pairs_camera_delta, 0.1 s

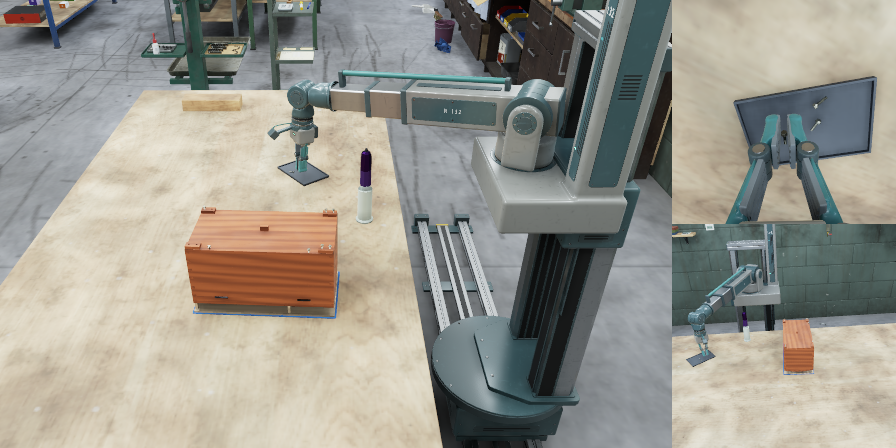R -106 -177 1844, -5 85 52, -49 -48 73, 6. Base. Camera 899, 0 -84 -55

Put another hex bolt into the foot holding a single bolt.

position x=-21 y=+7 z=-61 rotation rx=-5.0 ry=-8.9 rz=+6.8 grip=-1
